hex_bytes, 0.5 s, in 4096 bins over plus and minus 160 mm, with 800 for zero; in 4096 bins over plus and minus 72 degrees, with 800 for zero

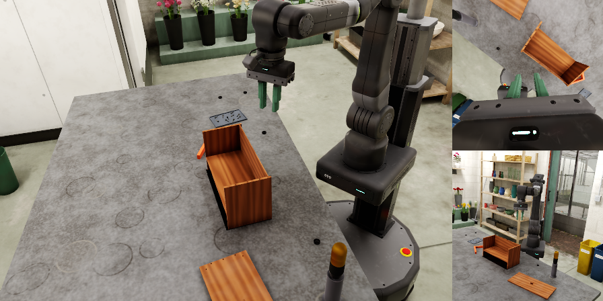R 74 486 858, -5 100 -3, -83 -2 56, 26. Base. Camera 867, -5 59 81, 100 8 0

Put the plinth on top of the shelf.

D196649D2806824651C2A800800800
